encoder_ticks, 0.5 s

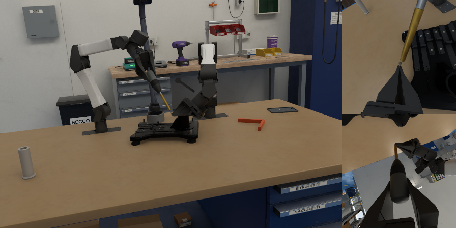R joints 61 -21 102 45 126 38, 284 -53 1044, 83 29 -48, -20 95 23, 37. L joints 20 25 89 51 45 79, 394 13 897, -9 -73 -68, -81 45 -38, 1. Camera 1686 -300 1251, -94 22 -26, 24 97 -6
2745,1814,3213,2555,3481,2485,37,2281,2337,3061,2630,2554,2943,1

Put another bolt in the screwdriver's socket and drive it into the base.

2745,1813,3213,2555,3481,2485,27,2281,2329,3065,2631,2554,2942,0
